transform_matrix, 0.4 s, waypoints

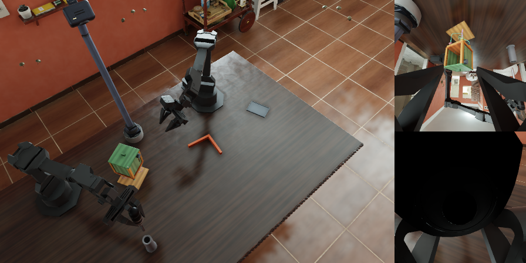R 531 -245 298, 61 23 -76, 36 -93 0, 36. L 232 75 268, -9 -76 -64, 99 -11 0, 50. Camera 941 -272 1317, -46 34 -82, 63 77 -3
right matrix: 0.708 0.362 0.606 0.531 0.277 -0.932 0.233 -0.245 0.649 0.003 -0.760 0.298; gripper: 0.036
left matrix: 0.069 0.994 -0.090 0.232 0.637 -0.113 -0.762 0.075 -0.768 -0.005 -0.641 0.268; gripper: 0.050

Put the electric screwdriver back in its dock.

right matrix: 0.719 0.332 0.611 0.553 0.251 -0.943 0.217 -0.260 0.648 -0.002 -0.761 0.269; gripper: 0.031
left matrix: 0.069 0.994 -0.088 0.233 0.636 -0.111 -0.763 0.075 -0.768 -0.003 -0.640 0.268; gripper: 0.051
